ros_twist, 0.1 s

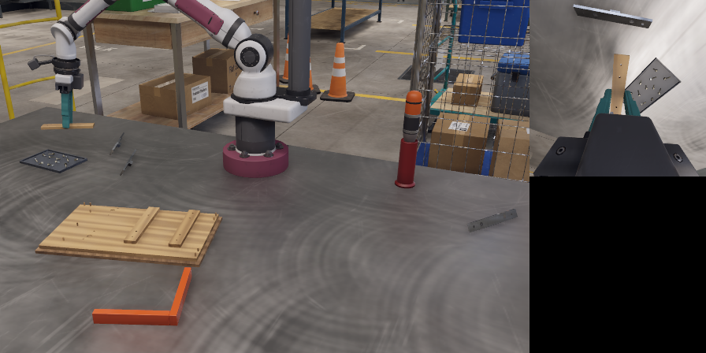R 118 -514 845, 5 -13 -99, 87 49 -2, 23. Camera 1176 582 1318, -82 -39 -41, -42 91 -1

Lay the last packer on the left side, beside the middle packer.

twist: {linear: {x: 0.148, y: 0.167, z: 0.007}, angular: {x: 0.07, y: 0.02, z: 0.61}}
gripper: {position: 0.000}
